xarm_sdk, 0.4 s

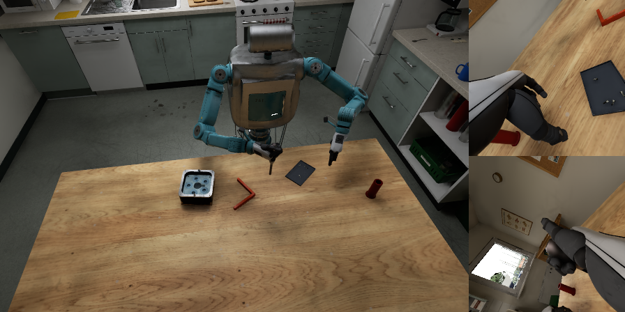R 559 -10 1096, -13 95 30, 97 17 -14, 0, tips 67 95 79, 21 32 71, 5 32 62. L 484 259 882, -1 -3 -100, -92 40 0, 49, tips 16 -3 124, 15 -88 123, 7 -44 74. Base. Camera 1314 -293 1902, -66 6 -75, 12 99 -3
right.set_servo_cartesian([559.2, -10.0, 1096.0, -25.6, -70.8, -55.4])
right.set_gripper_position(0)
right.move_thumb(67.1, 95.1, 78.5)
right.move_index(21.1, 31.5, 71.1)
right.move_middle(4.8, 32.3, 62.2)
left.set_servo_cartesian([484.3, 259.3, 882.1, -179.8, -2.1, -113.7])
left.set_gripper_position(430)
left.move_thumb(15.5, -2.6, 124.1)
left.move_index(15.2, -88.4, 123.4)
left.move_middle(6.6, -43.9, 74.2)
base.move(0.0, 0.0, 0.0)

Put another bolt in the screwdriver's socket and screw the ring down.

right.set_servo_cartesian([491.5, -61.7, 1096.4, -22.5, -71.3, -38.0])
right.move_thumb(63.8, 95.9, 79.5)
right.move_index(21.9, 32.5, 65.7)
right.move_middle(5.6, 34.7, 57.3)
left.set_servo_cartesian([492.0, 207.5, 850.0, -180.1, -5.5, -131.5])
left.set_gripper_position(212)
left.move_thumb(16.7, -20.0, 106.1)
left.move_index(17.6, -69.6, 107.2)
